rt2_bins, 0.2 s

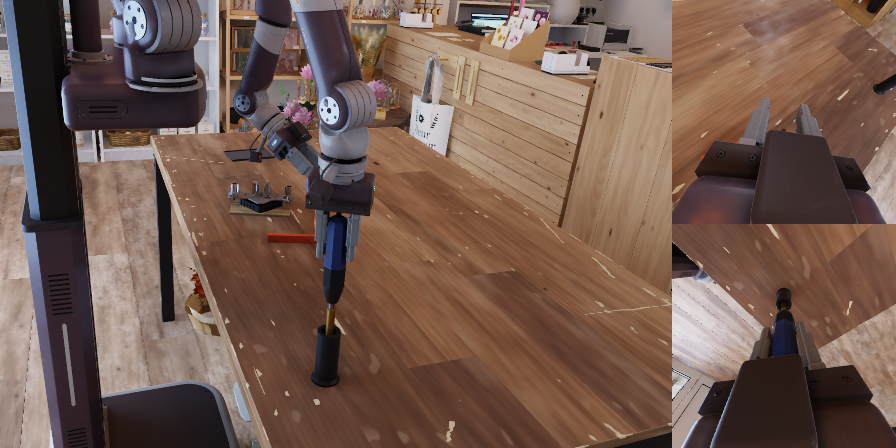R 266 -529 1002, 2 4 -100, 87 -50 0, 35. L 398 -85 962, 55 -60 -58, -74 -67 0, 40. Base. Camera -71 -1327 1426, 35 84 -40, 93 -36 7

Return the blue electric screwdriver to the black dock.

0 126 128 107 128 128 128 190 128 128 128 128 128 128 146 128 128 128
